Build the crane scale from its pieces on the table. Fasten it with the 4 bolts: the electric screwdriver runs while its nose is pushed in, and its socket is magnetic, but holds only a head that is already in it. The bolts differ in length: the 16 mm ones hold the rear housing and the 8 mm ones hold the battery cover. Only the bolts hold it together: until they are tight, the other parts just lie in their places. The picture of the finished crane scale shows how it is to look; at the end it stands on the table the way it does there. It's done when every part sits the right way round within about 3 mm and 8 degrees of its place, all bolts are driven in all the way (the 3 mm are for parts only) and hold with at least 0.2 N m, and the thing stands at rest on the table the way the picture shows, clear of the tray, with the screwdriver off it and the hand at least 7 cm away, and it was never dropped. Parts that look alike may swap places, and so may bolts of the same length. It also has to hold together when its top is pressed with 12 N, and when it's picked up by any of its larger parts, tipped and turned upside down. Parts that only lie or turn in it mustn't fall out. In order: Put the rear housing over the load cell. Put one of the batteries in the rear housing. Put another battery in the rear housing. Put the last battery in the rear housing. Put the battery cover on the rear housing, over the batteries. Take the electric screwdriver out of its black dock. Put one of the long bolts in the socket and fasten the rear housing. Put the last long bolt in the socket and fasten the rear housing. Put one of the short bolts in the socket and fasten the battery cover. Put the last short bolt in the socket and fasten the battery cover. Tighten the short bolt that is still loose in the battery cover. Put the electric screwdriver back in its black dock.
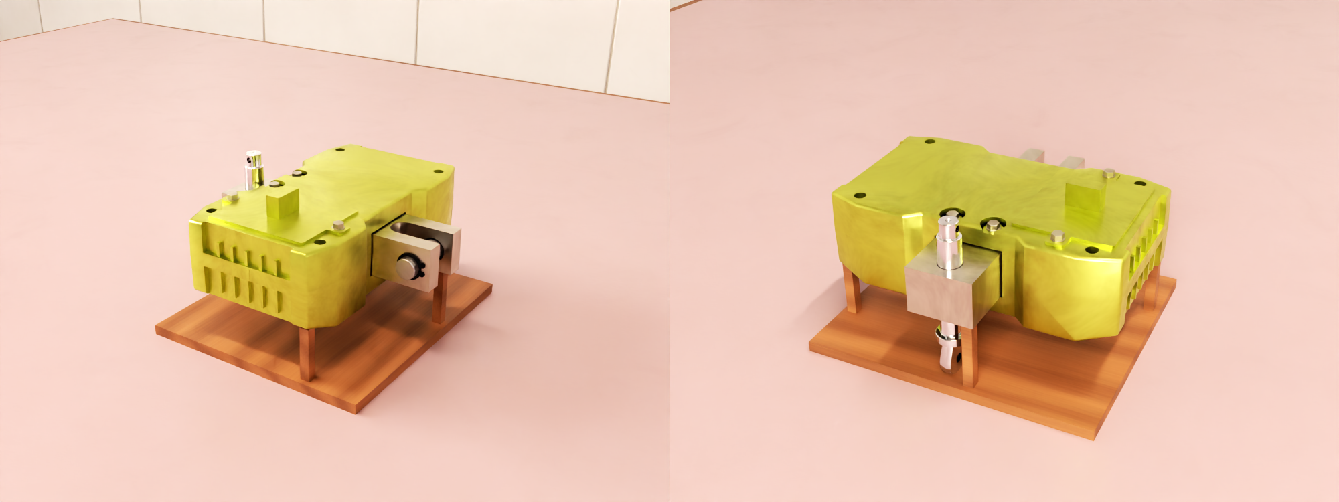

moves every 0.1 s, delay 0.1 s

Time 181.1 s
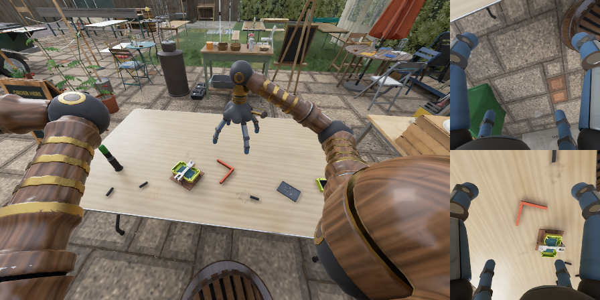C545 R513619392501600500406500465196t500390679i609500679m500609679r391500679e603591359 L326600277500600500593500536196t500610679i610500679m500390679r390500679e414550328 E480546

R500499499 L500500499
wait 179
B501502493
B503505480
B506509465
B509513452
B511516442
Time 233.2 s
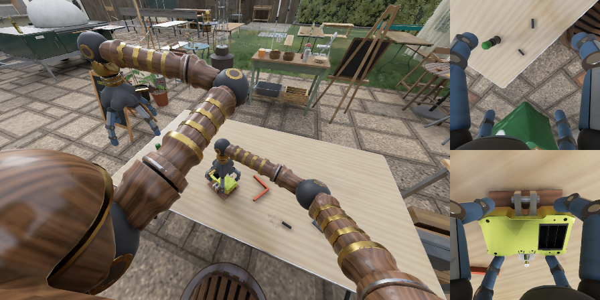C545 R497699381500600500503500600143t500418679i581499679m498581679r419502679e577621314 L405598382500600500593500463196t500610679i610500679m500390679r390500679e504548360 E523546

Rr499498500
Rm501500500
Rm501500500
R501499499500499500500t500499500i501501500r499500500
R501492499t500494500i507501500m500506500r493500500e499493504
R500483499t500490500i510500500m500510500r490500500
R500476499t500492500
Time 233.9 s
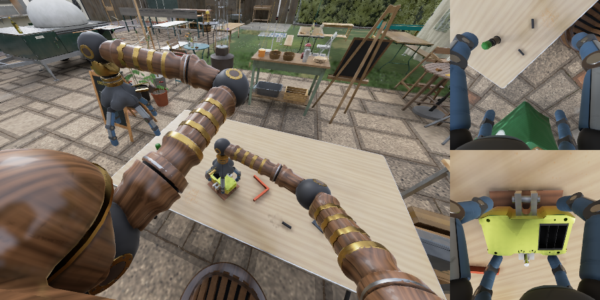C545 R497698381500600500502500600148t500416679i584500679m500584679r416500679e577620314 L405598382500600500593500463196t500610679i610500679m500390679r390500679e504548360 E523546

R500475499m500505500
R501477499
R501481498
R501488498
hold
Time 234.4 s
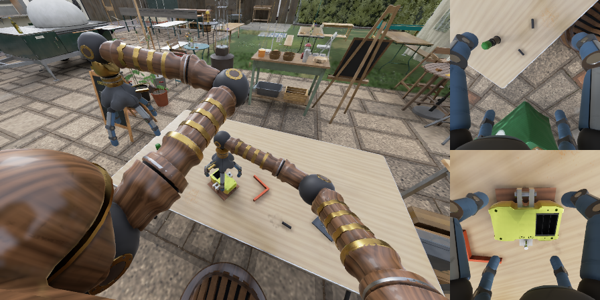C545 R497686381500600500502500600165t500408679i592500679m500592679r408500679e579617316 L405598382500600500593500463196t500610679i610500679m500390679r390500679e504548360 E523546

hold
R501499499
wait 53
Ri501500500r499500500
Rt500496501i509500499m500503501r490500499
Rt500491501i529500494m500509501r471500494
Rt500488501i543500486m500514500r457500486
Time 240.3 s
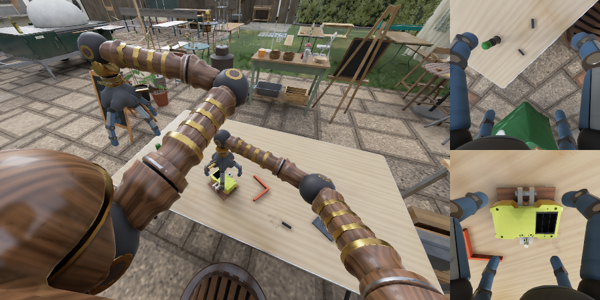C545 R497685381500600500502500600167t500407679i594500679m500593679r406500679e579616316 L405598382500600500593500463196t500610679i610500679m500390679r390500679e504548360 E523546

Rt500488499i541500482m500513499r461500483
Rt500492499i526500485r474500485
Rt500495499i513500490r487500490
Rm500501500
hold
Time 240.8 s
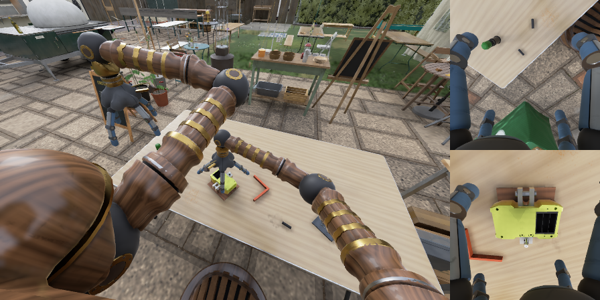C545 R497685381500600500502500600196t500391679i643500660m500609679r357500660e579616316 L405598382500600500593500463196t500610679i610500679m500390679r390500679e504548360 E523546

hold
hold
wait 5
R504500496500501500500t500504500m500498500
R513502490500503500500t500507502i498500502m500491503r502500502e513504496
R523505483500504500500t500515504i495500504m500478506r507500506
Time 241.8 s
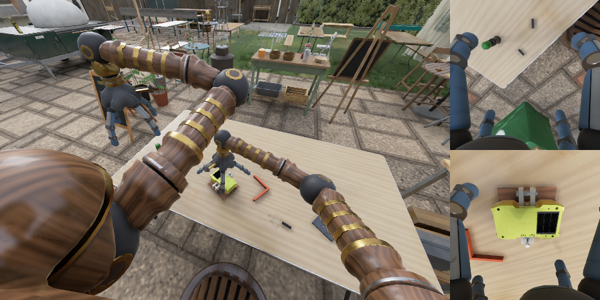C545 R498685380500600500503500600196t500392679i646500657m500608679r354500658e579616316 L405598382500600500593500463196t500610679i610500679m500390679r390500679e504548360 E523546

R532507477500505500500t500525505i493500506m500462506r508500506
R537508472500507500500t500523504i492500506m500465504r508500506e536517478
R539509471500508500500t500524501i492500506m500464499r508500506
R540510470499507500500t500512498i492500506m500484497r508500505
R541510470499507500500t500520495i492500505m500472489r508500505e535516471
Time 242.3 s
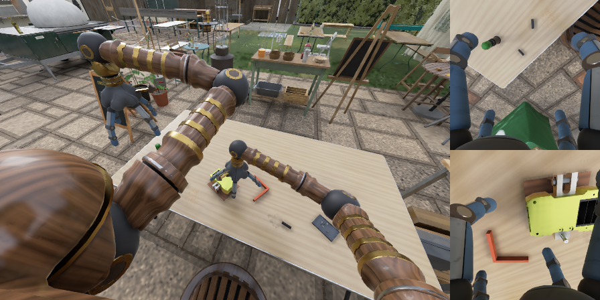C545 R519690366500600501516499599112t500427684i635500666m500559684r367500667e601627302 L404598382500600499593500463196t500610679i610500679m500390679r390500679e503548360 E523546

R541509471499508500500t500515495i495500503m500478488r504500503 L500499499
R541509471499508499500t500505497i504500497m500496495r495500497
R540508471499507499500i511500493m500516502r488500492e530513468
R540507470499507499500t500494500i511500492m500525505r485500489
R541507470499507500500t500506500i510500493m500508503r489500491e529509463
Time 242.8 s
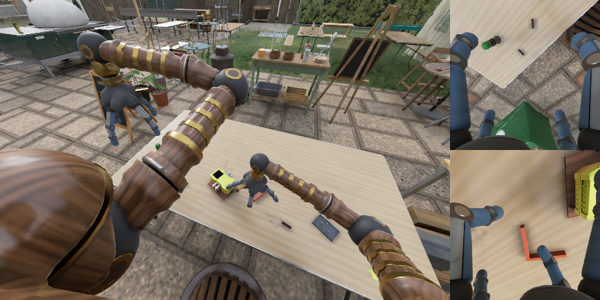C545 R539694352500600501529499596096t500437679i638500664m500552677r363500665e616634287 L404598383500600499593500463196t500610679i610500679m500390679r390500679e503548360 E523546

R543507470499507500500t500506500i507500494m500501501
R544507470499508499500t500505500m500493500
R541507470499508499500t500506500e523506460
R539508471499507499500t500510500m500491500
R539509472499507499500t500513498m500488497
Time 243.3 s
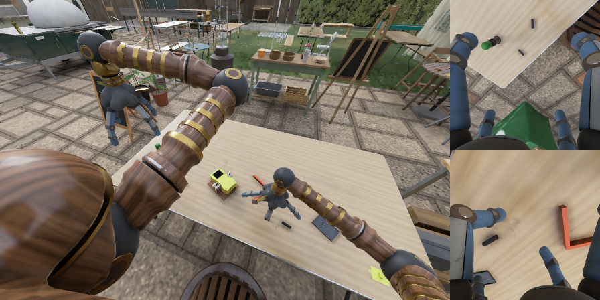C545 R561698337499600502542499591090t500445679i646500657m500554679r355500658e632639264 L404598383500600499593500463196t500610679i610500679m500390679r390500679e503548360 E523546

R540510471498508500500t500513493m500488495e519501458
R541510470499508500500t500512489m500489491
R541510471499507499500t500510488m500489487
R538509473499507499500t500511490m500489489e514495461
R532507477499506500500t500509495m500489494
